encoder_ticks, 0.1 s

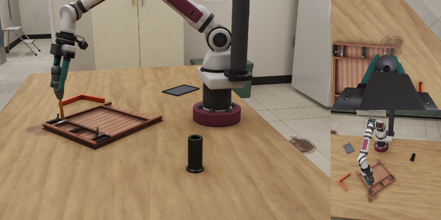R joints 9 44 74 3 59 -75, 547 -24 913, 26 20 -94, 64 -77 1, 35. Camera 360 1285 1254, -13 -94 -33, -99 14 -2
2147,2544,2892,2080,2720,1196,35

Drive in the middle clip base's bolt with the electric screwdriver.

2150,2537,2891,2086,2729,1188,1
